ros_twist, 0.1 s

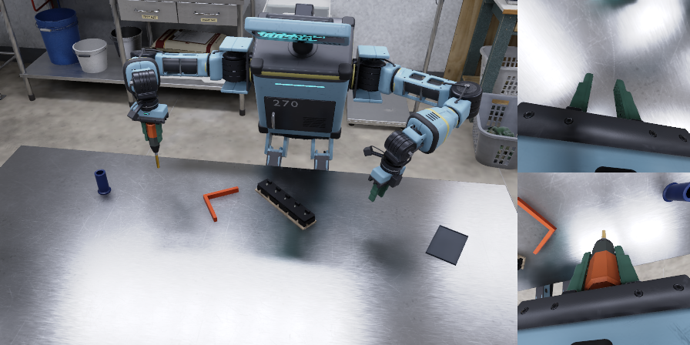R 392 -474 239, 0 0 -100, -3 -100 0, 33. L 455 284 129, -5 -18 -98, -72 69 -9, 33. Base. Camera 1673 74 1133, -78 -11 -61, -14 99 0

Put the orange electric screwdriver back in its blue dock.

right_twist: {linear: {x: 0.025, y: -0.231, z: 0.004}, angular: {x: 0.02, y: 0.01, z: -0.85}}
right_gripper: {position: 0.000}
left_twist: {linear: {x: 0.025, y: 0.089, z: 0.007}, angular: {x: 0.44, y: -0.09, z: -0.01}}
left_gripper: {position: 0.033}
cmd_vel: {linear: {x: 0.000, y: 0.000}, angular: {z: 0.00}}
